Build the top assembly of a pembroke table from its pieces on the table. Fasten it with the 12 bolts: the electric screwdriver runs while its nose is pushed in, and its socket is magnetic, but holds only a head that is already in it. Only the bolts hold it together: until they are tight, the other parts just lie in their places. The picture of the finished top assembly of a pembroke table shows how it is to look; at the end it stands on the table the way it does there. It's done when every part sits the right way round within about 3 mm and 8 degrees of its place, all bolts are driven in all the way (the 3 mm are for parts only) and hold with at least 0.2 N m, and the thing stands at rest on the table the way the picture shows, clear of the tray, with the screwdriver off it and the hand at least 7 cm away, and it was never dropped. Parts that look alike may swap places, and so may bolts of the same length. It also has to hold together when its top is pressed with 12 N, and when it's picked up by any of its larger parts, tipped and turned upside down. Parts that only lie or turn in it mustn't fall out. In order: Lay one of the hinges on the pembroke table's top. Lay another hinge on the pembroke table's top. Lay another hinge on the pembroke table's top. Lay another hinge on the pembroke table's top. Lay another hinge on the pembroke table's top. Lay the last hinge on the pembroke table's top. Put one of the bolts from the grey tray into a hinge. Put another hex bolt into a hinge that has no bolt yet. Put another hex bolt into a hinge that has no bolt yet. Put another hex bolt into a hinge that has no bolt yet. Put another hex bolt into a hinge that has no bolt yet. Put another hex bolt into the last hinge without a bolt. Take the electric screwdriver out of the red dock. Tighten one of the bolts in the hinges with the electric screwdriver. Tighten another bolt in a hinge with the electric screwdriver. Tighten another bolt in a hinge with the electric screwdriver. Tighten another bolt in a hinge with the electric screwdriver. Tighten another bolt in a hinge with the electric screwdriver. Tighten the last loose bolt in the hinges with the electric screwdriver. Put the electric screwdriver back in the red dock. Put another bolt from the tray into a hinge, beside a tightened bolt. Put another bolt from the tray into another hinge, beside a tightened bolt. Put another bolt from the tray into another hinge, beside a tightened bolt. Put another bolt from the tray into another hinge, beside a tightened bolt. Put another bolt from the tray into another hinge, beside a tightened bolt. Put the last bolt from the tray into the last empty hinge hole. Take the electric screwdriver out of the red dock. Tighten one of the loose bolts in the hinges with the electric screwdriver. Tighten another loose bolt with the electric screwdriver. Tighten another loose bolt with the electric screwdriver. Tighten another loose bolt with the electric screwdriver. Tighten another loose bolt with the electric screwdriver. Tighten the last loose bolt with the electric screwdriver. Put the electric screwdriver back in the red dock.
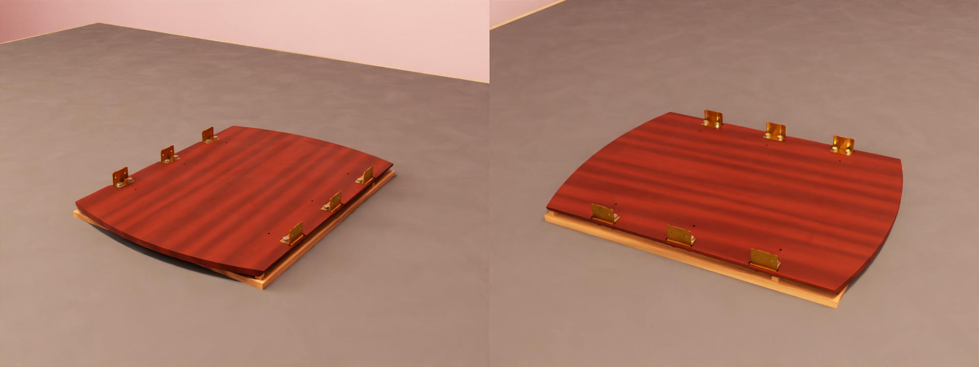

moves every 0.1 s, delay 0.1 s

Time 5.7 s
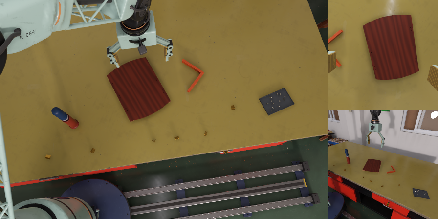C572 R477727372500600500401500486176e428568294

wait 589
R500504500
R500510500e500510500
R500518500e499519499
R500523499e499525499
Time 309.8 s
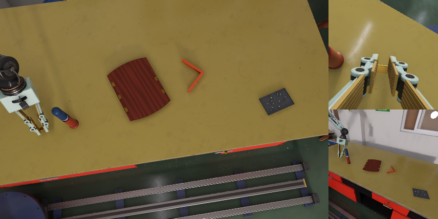C572 R360780321505591459412485455021e312616291

R500485527517496511500
R501485527517497511500
R501486528517497512500
R502486529517496512500
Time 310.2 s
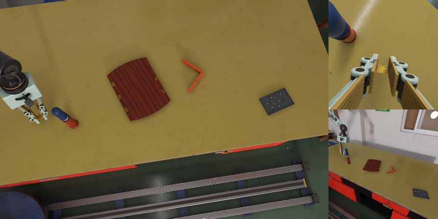C572 R360773332493598479417483447021e314610282

R502486529517496512500
R503486529517497512500
R502488529517497512500
R500488529518497512500
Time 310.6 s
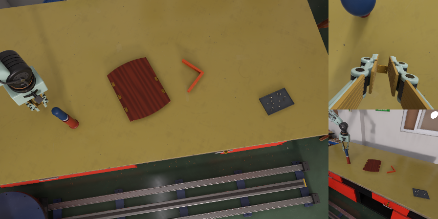C572 R361768344478598500424483438021e319609276

R500488530518497512500
R501488531518497512500
R501488530517496512500
R500487528518496512500
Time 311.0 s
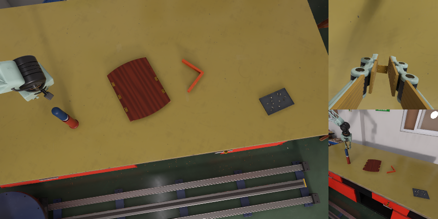C572 R361762357463591519430486430021e326612274

R500487528518497512500
R501488529518497512500
R500490530517497513500
R500489529517497512500
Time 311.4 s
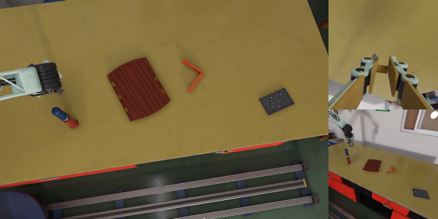C572 R361757369449578535436493424021e334618275

R500490527516497511500
R500492522513498510500
R500496515509499507500
R499499507505500504500
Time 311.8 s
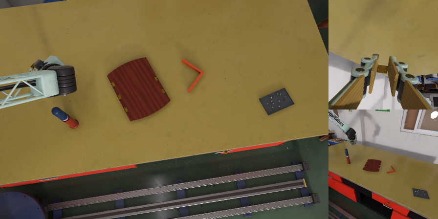C572 R361753379437563546440499420021e344628279

R500500503503501502500
hold
hold
hold
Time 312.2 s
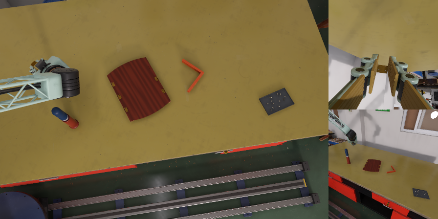C572 R361753380436560548440500420021e345629279

hold
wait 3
B500498500
B500494500
B500488500
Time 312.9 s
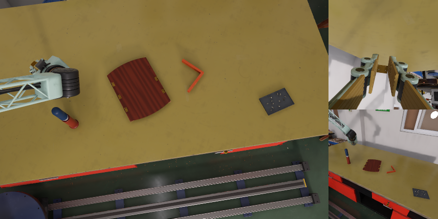C572 R362753380437560548440500420021e345629279

R500500500500499500500 B500482500
B500475500
B500469499
B500464499
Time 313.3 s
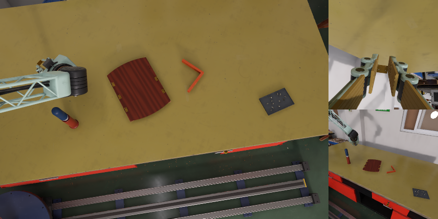C572 R370753381436561548440501420021e352629280

B500459499
B500454500
B500449500
B500445499
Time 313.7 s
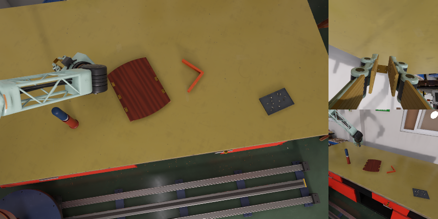C572 R388753384436560548440501420021e369629282

B500441499
B500438499
B500435499
B501432499
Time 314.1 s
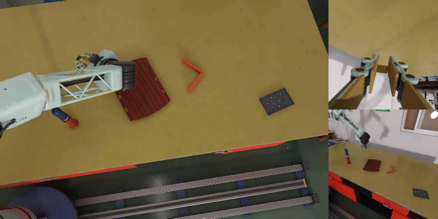C572 R413753387436560548440501420021e393629285

B501430499
B500429500
B500429499
B501428499
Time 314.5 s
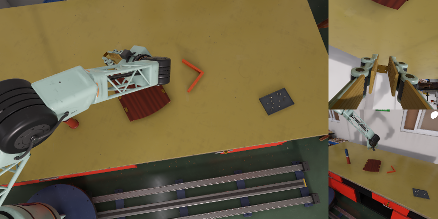C572 R446753391437560548440500420021e429629290

B501428499
B500428499
B500430499
B501432499
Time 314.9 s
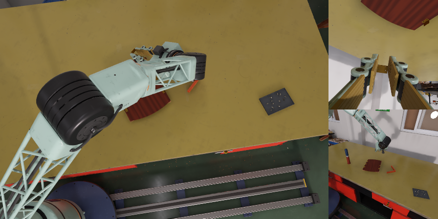C572 R473753394437560548440500420021e452629293

B501435499
B501437499
B501440499
B501444500
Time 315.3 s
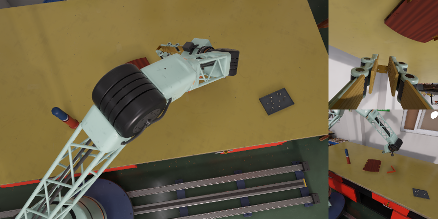C572 R501753398437560549439500421021e480629297

B501448500
B500453500
B500458499
B501463499
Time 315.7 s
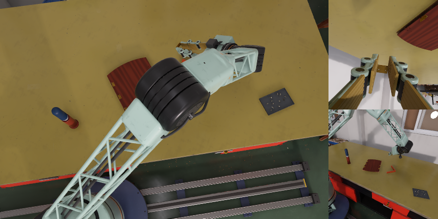C572 R522753401437560548440500420021e502629300

B501469499
B500475500
B500481500
B500486500
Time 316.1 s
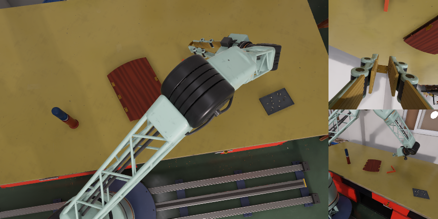C572 R534753403437560549439500421021e515629301

B500492500
hold
hold
hold
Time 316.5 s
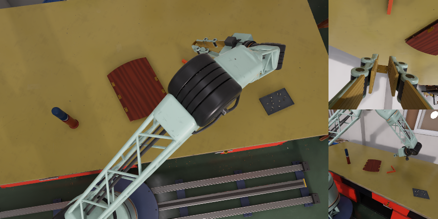C572 R537753403437560549439500421021e519629302

hold
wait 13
R500502500
R500505500
R499516501
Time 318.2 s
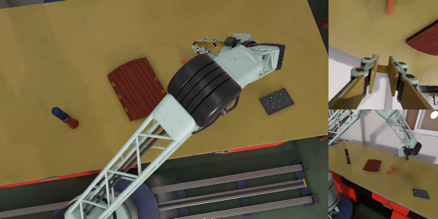C572 R537754403437560549439500421021e519630302

R498530501
R497543502
R495550503
R494553503500500500500
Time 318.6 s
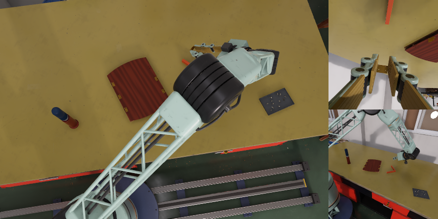C572 R536767404436560548440500420021e523635305

R495553504500500499500
R497547503
R498539503
R498530501
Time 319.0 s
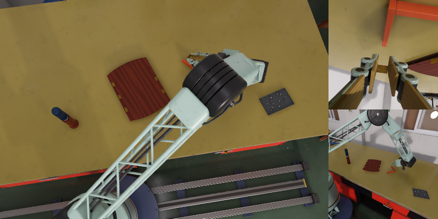C572 R534788405435559548440500420021e529648312

R499522500
R500517499
R500515500
R499512500
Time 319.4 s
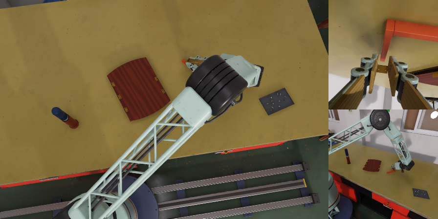C572 R534797405436560548440500420021e531655315

R500508500
hold
R500501500
hold
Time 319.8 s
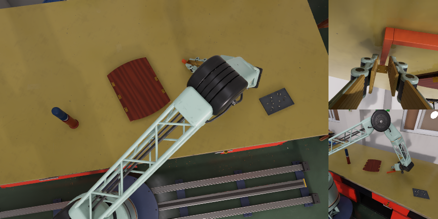C572 R534800405436560548440500420021e532657316

hold
hold
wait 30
R501501500500499500500
R502503500500499499500
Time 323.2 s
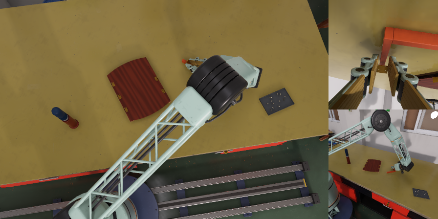C572 R533800405436560548440501420021e532657316

R502504501
hold
R500501500
hold
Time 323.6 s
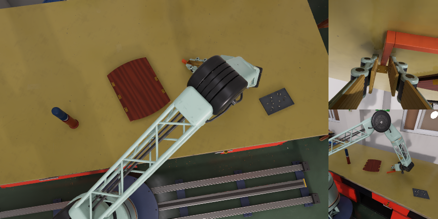C572 R534801405436561548441501420021e532658316

hold
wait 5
R500500500500500500515
hold
hold
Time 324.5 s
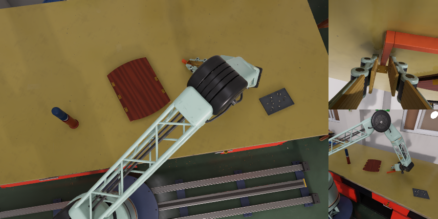C572 R534801405436561548441501420021e532658316

hold
hold
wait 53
R500500500499500499500
R500499500498500498500
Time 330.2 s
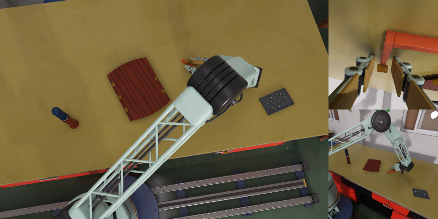C572 R534801405437561548441501420037e532658316

R499498501496500495500
R499497501494500491500
R497497502491500488500
R497497501489500485500
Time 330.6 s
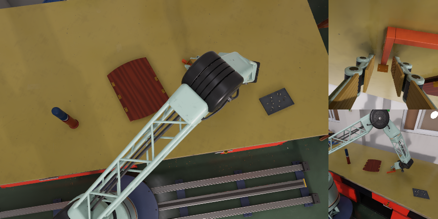C572 R534800406442569544440501420037e529653317

R496497502487500484500
R496496502487500483500
R496497503487499483500
R495496503488499483500
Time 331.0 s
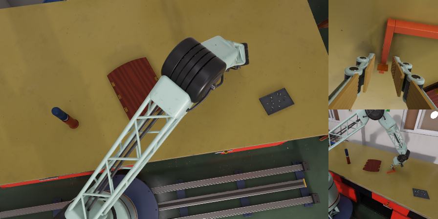C572 R533799406458585532440500420037e516642320

R495496503488500483500
R495496502487500483500
R496497503487500483500
R496498503487500483500
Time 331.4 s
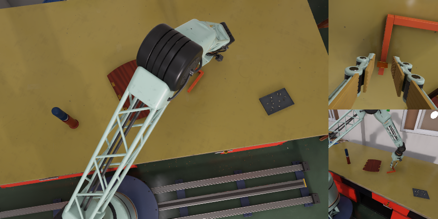C572 R531797407478596517441500419037e501634324

R495498503487500483500
R495498503488499483500
R496498503489499485500
R497498503490500487500
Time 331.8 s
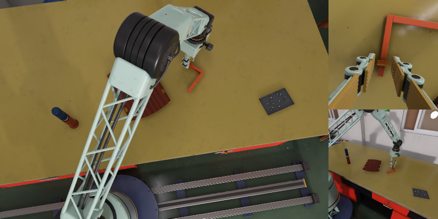C572 R529797408499600501441500419037e488632331

R499499502493500490500
R499500501496500494500
R500500500498500497500
hold
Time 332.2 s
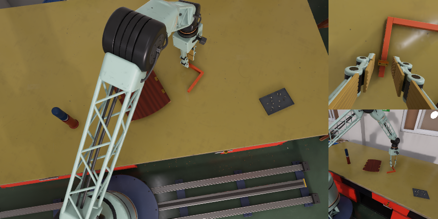C572 R529796409510599493441500419037e481633336

hold
hold
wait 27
R500501500
R499502500500500501463
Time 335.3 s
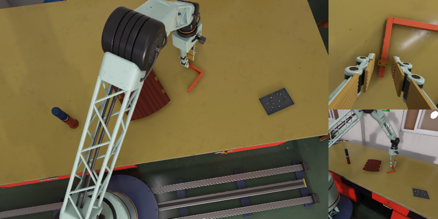C572 R529796409510599492441500419037e481634337

hold
hold
R500500500
hold
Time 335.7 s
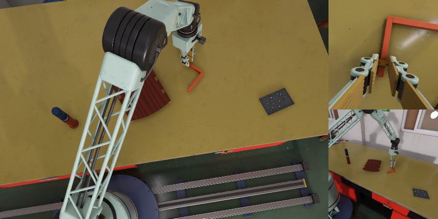C572 R528796409510599492441500419021e481634337

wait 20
R500499500
R501496500
R500491500
R498487499500499500500
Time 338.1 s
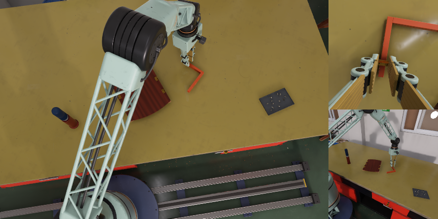C572 R529796409510599492441500419021e481634336

R493488499500496500500
R487493499501492501500
R481498498501487502500
R476500496501484502500
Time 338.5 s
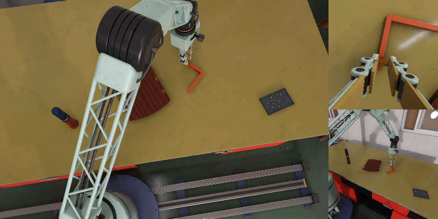C572 R525792409510599494448500414021e479630334

R473500497501482502500
R471499498501482503500
R471500498501482503500
R471500497501481503500
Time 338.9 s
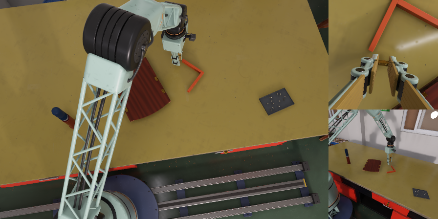C572 R513792408508600498472501404021e473625332

R470500496501481503500
R470500497501482504500
R470500497501482504500
R471499497501481504500
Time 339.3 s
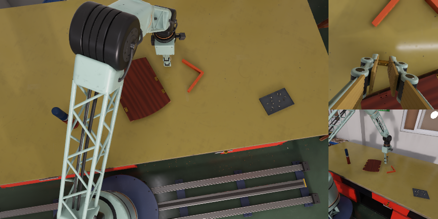C572 R501792407505600502499502400021e467621330

R471499497501481503500
R472499498501482503500
R472499498501482503500
R473499498501483503500
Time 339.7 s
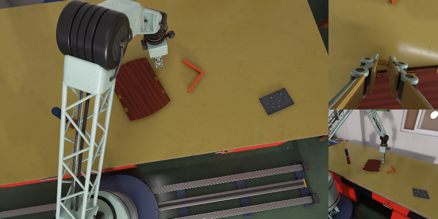C572 R489792406502600504527504404021e462618329

R478501498501486503500
R484504499501490503500
R491508499500494502500
R497511499
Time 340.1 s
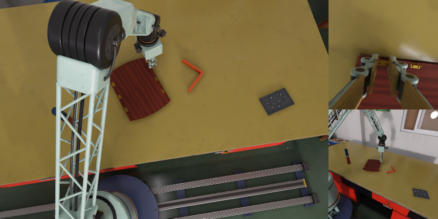C572 R480792405498600506544506410021e459617329

R500511500500500501500
R500508500
R500505501
R500502500
